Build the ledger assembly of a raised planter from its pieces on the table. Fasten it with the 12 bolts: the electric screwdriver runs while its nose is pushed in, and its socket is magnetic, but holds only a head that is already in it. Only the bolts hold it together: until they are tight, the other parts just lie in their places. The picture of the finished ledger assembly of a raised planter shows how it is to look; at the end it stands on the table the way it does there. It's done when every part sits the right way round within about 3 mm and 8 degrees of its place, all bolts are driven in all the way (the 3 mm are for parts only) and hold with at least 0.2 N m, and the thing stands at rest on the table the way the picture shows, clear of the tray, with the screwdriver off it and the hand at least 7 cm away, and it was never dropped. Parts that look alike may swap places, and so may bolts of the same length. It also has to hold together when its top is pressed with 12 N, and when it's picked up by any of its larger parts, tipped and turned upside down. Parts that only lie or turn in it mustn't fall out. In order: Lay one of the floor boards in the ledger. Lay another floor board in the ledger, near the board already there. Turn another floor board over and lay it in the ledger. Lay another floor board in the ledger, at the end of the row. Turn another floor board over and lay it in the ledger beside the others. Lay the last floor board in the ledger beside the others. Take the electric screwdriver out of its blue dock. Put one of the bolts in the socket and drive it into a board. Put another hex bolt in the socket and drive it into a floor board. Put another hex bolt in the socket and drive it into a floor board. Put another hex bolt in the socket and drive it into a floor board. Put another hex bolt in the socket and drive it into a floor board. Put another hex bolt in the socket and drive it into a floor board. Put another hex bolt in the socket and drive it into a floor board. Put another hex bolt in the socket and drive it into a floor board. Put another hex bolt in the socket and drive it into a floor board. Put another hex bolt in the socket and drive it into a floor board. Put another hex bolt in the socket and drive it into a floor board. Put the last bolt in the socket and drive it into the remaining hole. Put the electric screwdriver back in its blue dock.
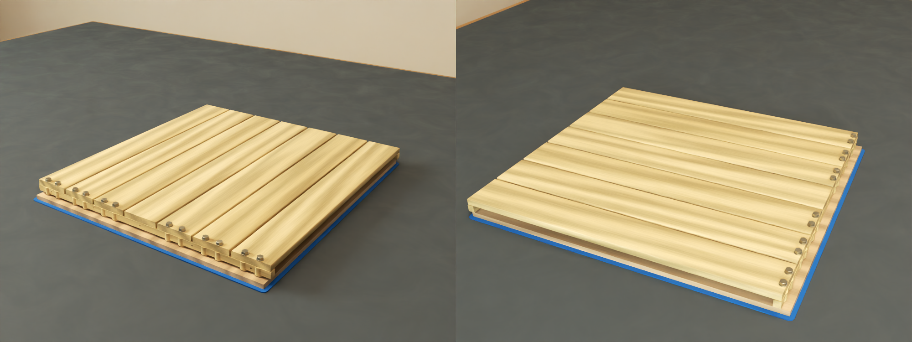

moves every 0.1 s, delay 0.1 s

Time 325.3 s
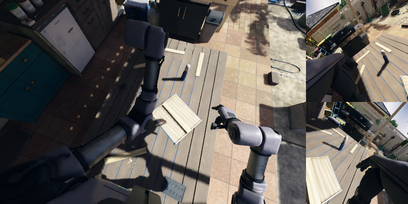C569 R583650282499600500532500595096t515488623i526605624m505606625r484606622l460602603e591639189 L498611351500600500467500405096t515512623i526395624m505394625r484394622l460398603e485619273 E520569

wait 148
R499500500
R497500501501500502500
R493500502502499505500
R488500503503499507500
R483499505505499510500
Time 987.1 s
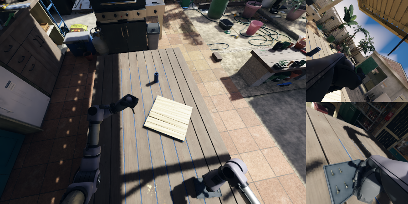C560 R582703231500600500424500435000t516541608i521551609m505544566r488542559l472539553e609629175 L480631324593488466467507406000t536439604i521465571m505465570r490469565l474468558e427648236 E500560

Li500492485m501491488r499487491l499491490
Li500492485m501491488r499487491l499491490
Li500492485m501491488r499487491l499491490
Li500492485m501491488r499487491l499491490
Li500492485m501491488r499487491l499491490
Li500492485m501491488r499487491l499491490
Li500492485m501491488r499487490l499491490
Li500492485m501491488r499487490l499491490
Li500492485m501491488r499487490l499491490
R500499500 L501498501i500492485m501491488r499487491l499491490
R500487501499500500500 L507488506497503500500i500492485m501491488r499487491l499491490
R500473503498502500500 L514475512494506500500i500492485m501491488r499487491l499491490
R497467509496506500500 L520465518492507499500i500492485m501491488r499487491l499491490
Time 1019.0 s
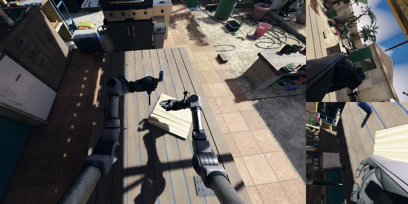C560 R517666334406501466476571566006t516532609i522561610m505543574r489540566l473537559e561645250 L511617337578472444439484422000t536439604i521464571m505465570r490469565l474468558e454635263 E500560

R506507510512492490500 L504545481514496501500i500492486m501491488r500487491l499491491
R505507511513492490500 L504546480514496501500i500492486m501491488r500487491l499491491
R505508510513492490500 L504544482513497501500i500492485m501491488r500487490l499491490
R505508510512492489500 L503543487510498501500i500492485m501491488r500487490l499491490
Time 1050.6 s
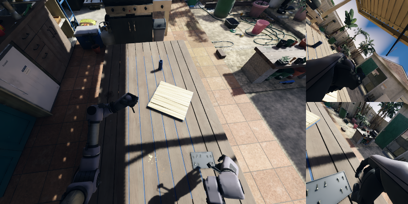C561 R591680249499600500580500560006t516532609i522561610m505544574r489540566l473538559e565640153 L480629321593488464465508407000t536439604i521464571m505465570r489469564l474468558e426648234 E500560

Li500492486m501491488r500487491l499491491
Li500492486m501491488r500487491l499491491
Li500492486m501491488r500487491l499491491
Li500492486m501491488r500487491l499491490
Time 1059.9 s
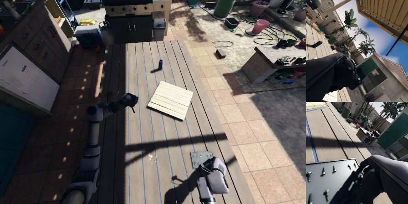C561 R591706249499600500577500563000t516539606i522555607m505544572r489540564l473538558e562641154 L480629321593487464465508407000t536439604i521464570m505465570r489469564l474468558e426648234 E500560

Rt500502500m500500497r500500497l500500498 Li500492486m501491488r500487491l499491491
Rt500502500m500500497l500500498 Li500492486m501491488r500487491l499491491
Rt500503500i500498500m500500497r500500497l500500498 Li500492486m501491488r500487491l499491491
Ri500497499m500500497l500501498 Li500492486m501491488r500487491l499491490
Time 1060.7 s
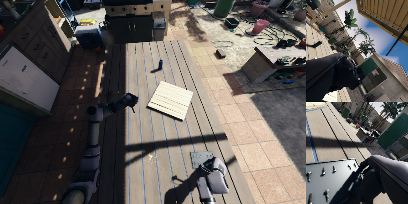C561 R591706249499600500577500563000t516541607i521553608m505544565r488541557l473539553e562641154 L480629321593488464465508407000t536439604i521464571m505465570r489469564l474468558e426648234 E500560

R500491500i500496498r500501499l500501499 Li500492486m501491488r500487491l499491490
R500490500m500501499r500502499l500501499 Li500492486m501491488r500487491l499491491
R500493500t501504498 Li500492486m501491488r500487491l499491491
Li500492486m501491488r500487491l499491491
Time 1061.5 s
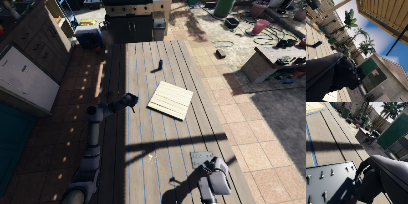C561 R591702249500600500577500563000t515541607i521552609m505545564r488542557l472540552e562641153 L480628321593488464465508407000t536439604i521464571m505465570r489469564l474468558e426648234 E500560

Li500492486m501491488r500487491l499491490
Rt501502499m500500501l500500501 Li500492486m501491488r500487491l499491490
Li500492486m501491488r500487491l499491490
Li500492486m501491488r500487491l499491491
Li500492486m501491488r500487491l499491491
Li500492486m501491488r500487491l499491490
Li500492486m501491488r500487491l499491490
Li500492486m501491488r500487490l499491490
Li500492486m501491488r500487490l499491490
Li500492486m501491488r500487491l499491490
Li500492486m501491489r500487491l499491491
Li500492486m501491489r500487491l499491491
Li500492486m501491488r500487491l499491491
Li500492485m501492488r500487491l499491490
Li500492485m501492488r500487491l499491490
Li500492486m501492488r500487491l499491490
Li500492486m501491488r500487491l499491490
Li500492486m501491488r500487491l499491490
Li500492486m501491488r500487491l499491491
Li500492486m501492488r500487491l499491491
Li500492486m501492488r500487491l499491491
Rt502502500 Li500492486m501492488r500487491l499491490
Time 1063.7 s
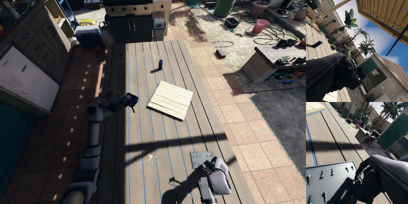C561 R591702249500600500577500563000t515541607i521552609m505544566r488541558l472539554e562641153 L480629321593488464465508407000t536439604i521464571m505465570r489469564l474468558e426648234 E500560

Li500492486m501491488r500487491l499491490
Li500492486m501491488r500487491l499491490
Rt501502499 Li500492486m501491488r500487491l499491490
Ri500496497 Li500492486m501492488r500487491l499491490
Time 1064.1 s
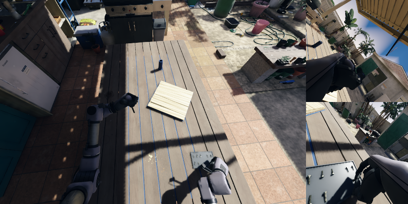C561 R591702249500600500577500563000t516541608i521553609m505544566r488541558l472539554e562641153 L480629321593488464465508407000t536439604i521464571m505465570r489469564l474468558e426648234 E500560

Li500492486m501492488r500487491l499491490
Li500492486m501491488r500487491l499491490
Li500492486m501491488r500487491l499491491
Li500492486m501491488r500487491l499491491
Li500492486m501492488r500487491l499491491
Li500492486m501492488r500487490l499491490
Li500492486m501491488r500487490l499491490
Li500492486m501491488r500487491l499491490
Li500492486m501491488r500487491l499491490
Li500492486m501491488r500487491l499491491
Li500492486m501491488r500487491l499491491
Li500492486m501491488r500487491l499491491
Li500492486m501491488r500487491l499491490
Li500492486m501492488r500487491l499491490
Li500492486m501492488r500487491l499491490
Li500492486m501491488r500487491l499491490
Li500492486m501491488r500487491l499491490
Li500492486m501491488r500487491l499491490
Li500492486m501491488r500487491l499491491
Li500492486m501491488r500487491l499491491
Li500492486m501491488r500487491l499491490
Li500492486m501491488r500487491l499491490
Li500492486m501491488r500487491l499491490
Li500492486m501491488r500487491l499491490
Li500492486m501491488r500487491l499491490
Li500492486m501491488r500487491l499491491
Li500492486m501491488r500487491l499491491
Li500492486m501491488r500487491l499491490
R499497501 L502497502i500492486m501491488r500487491l499491490
R498483502500500501500 L508486508497503500500i500492486m501491488r500487491l499491490
R496470504499499503500 L515473516493506500500i500492486m501491488r500487491l499491490
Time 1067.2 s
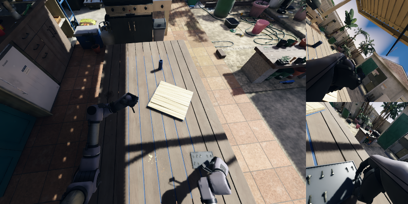C561 R590701249500600500577500563000t516541607i521552609m505544566r488541558l472539554e562641153 L481628321593487465465508407000t536439604i521464571m505465570r489469564l474468558e426648234 E500560

R488468512499498509500 L521465521492508500500i500492486m501491488r500487491l499491490
R478473519498497514500 L523463522491509499500i500492486m501491488r500487491l499491491
R472480523498496516500 L523460523491509499500i500492486m501491488r500487491l499491491
R470487524498496518500 L522459523491508500500i500492486m501491488r500487491l499491491
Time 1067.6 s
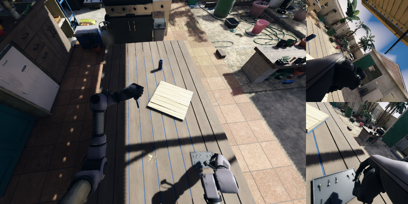C561 R584688254487599499575511565000t516541607i521552609m505544566r488541558l472539554e563643157 L489614329588481456454497411000t536439604i521464571m505465570r489469564l474468558e434643248 E500560

R470490525497495519500 L522459522491508500500i500492486m501492488r500487491l499491490
R470490526497495519500 L522460520491508500500i500492486m501492488r500487490l499491490
R470491527498496519500 L520464518492508500500i500492486m501491489r500487490l499491490
R469493526498496519500 L516471514493506500500i500492486m501491489r500487491l499491490
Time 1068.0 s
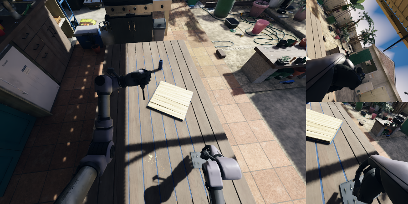C561 R571683264462592494565531569000t516541607i521552609m505544566r488541558l472539554e564650170 L498596338581473448443485419000t536439604i521464570m505465570r489469564l474468558e443631263 E500560

R469495526498495519500 L509484508496503500500i500492486m501491489r500487491l499491491
R469495526498496519500 Li500492486m501492489r500487491l499491491
R469494525498496519500 Li500492486m501492488r500487491l499491491
R469494525498496519500 Li500492486m501492488r500487491l499491490
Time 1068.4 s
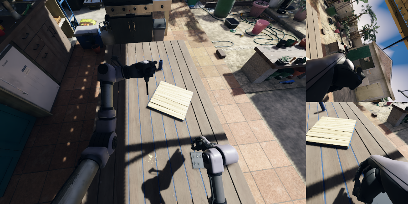C561 R554679276436576487547551572000t516541607i521552609m505544566r488541558l472539554e566654187 L503588342577468445438480424000t536439604i521464570m505465570r489469564l474468558e446624270 E500560

R470494525498496518500 Li500492486m501492488r500487491l499491490
R469495526498496518500 Li500492486m501492488r500487491l499491490
R468495526498496519500 Li500492486m501492488r500487491l499491490
R468494526498496519500 Li500492486m501492489r500487491l499491491
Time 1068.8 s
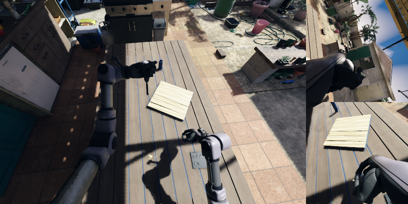C561 R542677286421558481529562573000t516541607i521552609m505544566r488541558l472539554e565655197 L503588342578468445438481424000t536439604i521464570m505465570r489469564l474468558e446624270 E500560

R469493526498496519500 L500499500i500492486m501491489r500487491l499491491
R469493525498496518500 Li500492486m501491489r500487491l499491491
R468493525498496519500 Li500492486m501492488r500487491l499491490
R468494525498497518500 Li500492486m501492488r500487491l499491490
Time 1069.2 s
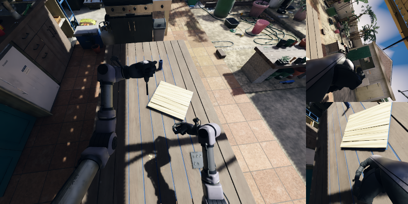C561 R526672298409531473502570572000t516541607i521552609m505544566r488541558l472539554e561655212 L503588342578468445438481424000t536439604i521464570m505465570r489469564l474468558e446624270 E500560

R468495526498497518500 Li500492486m501492488r500487491l499491490
R467495526498496518500 Li500492486m501492488r500487491l499491490
R467495526498496518500 Li500492486m501492488r500487491l499491490
R468495525498497518500 Li500492486m501492488r500487491l499491491
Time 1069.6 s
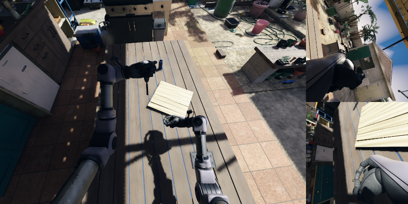C561 R513669307406507467481569569000t516541607i521552609m505544566r488541558l472539554e557654222 L503588342578468445438481424000t536439604i521464570m505465570r489469564l474468558e446624269 E500560

R468496524498497517500 Li500492486m501492489r500487491l499491491
R472497522498497515500 Li500492486m501491489r500487491l499491491
R483498514498498509500 Li500492486m501492489r500487491l499491490
Li500492486m501492488r500487491l499491490
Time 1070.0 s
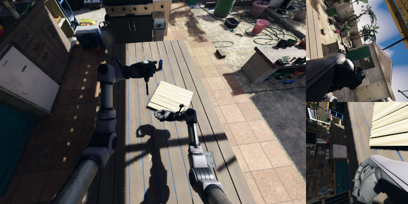C561 R499666318410480461458563565000t516541607i521552609m505544566r488541558l472539554e551648238 L503588342578469445438481424000t536439604i521464570m505465570r489469564l474468558e446624270 E500560

R500501500500501500500 Li500492486m501492488r500487491l499491490
Li500492486m501492488r500487491l499491490
Li500492486m501492488r500487491l499491491
Li500492486m501492488r500487491l499491491
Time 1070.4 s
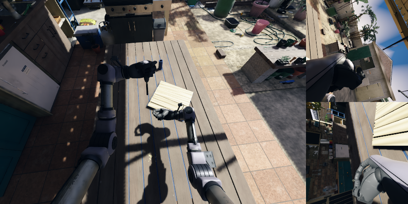C561 R499666318410479462458563565000t516541607i521552609m505544566r488541558l472539554e551648238 L503588342578469445438481424000t536439604i521464570m505465570r489469564l474468558e446624270 E500560

Li500492486m501492489r500487491l499491491 B505499501
Li500492486m501492489r500487490l499491490 B517495503
Li500492486m501492488r500487490l499491490 B532490506
Li500492486m501492488r500487491l499491490 B543487508
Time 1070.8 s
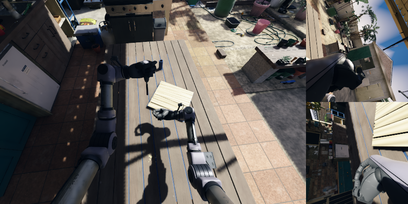C560 R499664320410479461457563565000t516541607i521552609m505544566r488541558l472539554e553646241 L503587344579468447440480423000t536439604i521464570m505465570r489469564l474468558e448622271 E500560

R501498503 Li500492486m501491489r500487491l499491491 B546487508
Li500492486m501491489r500487491l499491491 B542488508
Li500492486m501491489r500487491l499491491 B530491506
Li500492486m501492488r500487491l499491490 B513496502
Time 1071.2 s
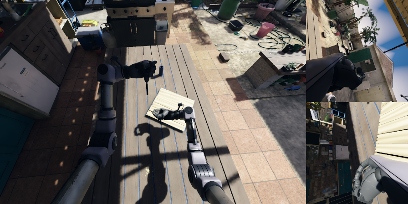C560 R500665324410479461457563565000t516541607i521552609m505544566r488541558l472539554e554648245 L504588348578469446439481423000t536439604i521464570m505465570r489469564l474468558e449623275 E500560

Li500492486m501492488r500487491l499491490
Li500492486m501492488r500487491l499491490
Li500492486m501492488r500487491l499491491
Li500492486m501492488r500487491l499491491
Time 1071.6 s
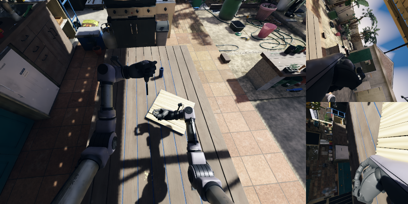C560 R501665317410479461457563565000t516541607i521552609m505544566r488541558l472539554e554647238 L504587341578469446439480423000t536439604i521464570m505465570r489469564l474468558e449623268 E500560

Li500492486m501492488r500487491l499491491
Li500492486m501492489r500487491l499491490
Li500492486m501492489r500487491l499491490
Li500492486m501492489r500487491l499491490
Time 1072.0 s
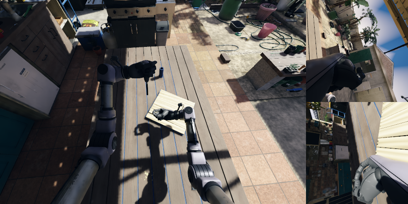C560 R501665317410479461457563565000t516541607i521552609m505544566r488541558l472539554e554647238 L505587341578469446439481423000t536439604i521464570m505465570r489469564l474468558e449623268 E500560

Li500492486m501492488r500487491l499491491
Li500492486m501492488r500487491l499491491
Li500492486m501492488r500487491l499491491
Li500492486m501492489r500487491l499491490
Li500492486m501492489r500487491l499491490
Li500492486m501492489r500487491l499491490
Li500492486m501492489r500487491l499491491
Li500492486m501492489r500487491l499491491
Li500492486m501492488r500487491l499491491
Li500492486m501492488r500487491l499491490
Rt501502500 Li500492486m501492489r500487491l499491490
Li500492486m501492489r500487491l499491490
Li500492486m501492489r500487491l499491491
Li500492486m501492489r500487491l499491491
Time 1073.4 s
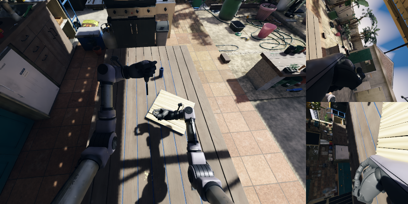C560 R501665317410479461457563565000t516541608i521552609m505544566r488541558l472539554e554647238 L505587341578469446439481423000t536439604i521464570m505465570r489469564l474468558e449623268 E500560

Li500492486m501492488r500487491l499491491
Li500492486m501492488r500487491l499491490
Li500492486m501492489r500487491l499491490
Li500492486m501492489r500487491l499491490
Li500492486m501492489r500487491l499491490
Li500492486m501492489r500487490l499491491
Li500492486m501492489r500487490l499491491
Li500492486m501492488r500487491l499491491
Li500492486m501492489r500487491l499491490
Li500492486m501492489r500487491l499491490
Li500492486m501492489r500487491l499491490
Li500492486m501492489r500487491l499491491
Li500492486m501492489r500487491l499491491
Li500492486m501492488r500487491l499491491
Li500492486m501492488r500487491l499491491
Li500492486m501492488r500487491l499491490
Li500492486m501492489r500487491l499491490
Li500492486m501492489r500487491l499491490
Li500492486m501492489r500487491l499491491
Li500492486m501492489r500487491l499491491
Li500492486m501492489r500487491l499491491
Li500492486m501492488r500487491l499491490
Li500492486m501492488r500487491l499491490
Li500492486m501492488r500487491l499491490
Li500492486m501492489r500487491l499491491
Li500492486m501491489r500487491l499491491
Li500492486m501492489r500487491l499491491
Li500492486m501492488r500487491l499491490
Li500492486m501492488r500487491l499491490
Li500492486m501492488r500487491l499491490
Li500492486m501492488r500487491l499491490
Li500492486m501492488r500487491l499491491
Li500492486m501492489r500487491l499491491
Li500492486m501492489r500487491l499491491
Li500492486m501492488r500487490l499491490
Li500492486m501492488r500487490l499491490
Li500492486m501492488r500487491l499491490
Li500492486m501491489r500487491l499491491
Li500492486m501491489r500487491l499491491
Li500492486m501491489r500487491l499491491
Li500492486m501492488r500487491l499491491
Li500492486m501492488r500487491l499491490
Li500492486m501492488r500487491l499491490
Li500492486m501492488r500487491l499491490
Li500492486m501492488r500487491l499491491
Li500492486m501492488r500487491l499491491
Li500492486m501492488r500487491l499491491
Li500492486m501492488r500487491l499491490
Li500492486m501492489r500487491l499491490
Li500492486m501492489r500487491l499491490
Li500492486m501492489r500487491l499491491
Li500492486m501492488r500487491l499491491
Li500492486m501492488r500487491l499491491
L500500500i500492486m501492488r500487491l499491490
R496496506499503499500 L501508499i500492486m501492489r500487491l499491490
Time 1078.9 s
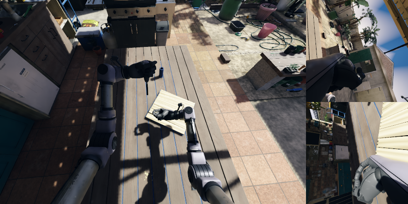C560 R501665317410479461457563565000t516541608i521552609m505544566r488541558l472539554e554647238 L505587341578469446439481423000t536439604i521464570m505465570r489469564l474468558e449623268 E500560

R491492514497506497500 L503520496500499501500i500492486m501492489r500487491l499491490
R487488518496508495500 L505528494500498502500i500492486m501492489r500487491l499491491
R487487520496508495500 L506531494500497502500i500492486m501492489r500487491l499491491
R490486517497506496500 L506530495500497501500i500492486m501492488r500487491l499491491
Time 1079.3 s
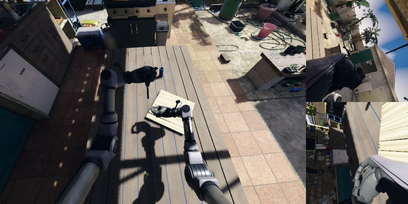C560 R497661323406483470466568565000t516541608i521552609m505544566r488541558l472539554e550647238 L506597339580470448441480422000t536439604i521464570m505465570r489469564l474468558e450626265 E500560

R494486511499504498500 L505529496500498501500i500492486m501492488r500487491l499491490
R498491506500502499500 L504520497i500492486m501492488r500487491l499491490
Li500492486m501492489r500487491l499491490
R500499501 L500500501i500492486m501492489r500487491l499491491
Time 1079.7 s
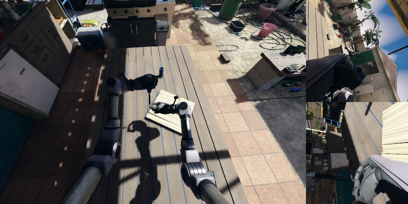C560 R495657328404485475472570566000t516541608i521552609m505544566r488541558l472539554e546645240 L508607338581470450443479420000t536439604i521464570m505465570r489469564l474468558e452631260 E500560

Li500492486m501492489r500487491l499491491
Li500492486m501492489r500487491l499491491
Li500492486m501492489r500487491l499491490
Li500492486m501492488r500487491l499491490
Li500492486m501492488r500487491l499491490
Li500492486m501492489r500487491l499491491
Li500492486m501492489r500487491l499491491
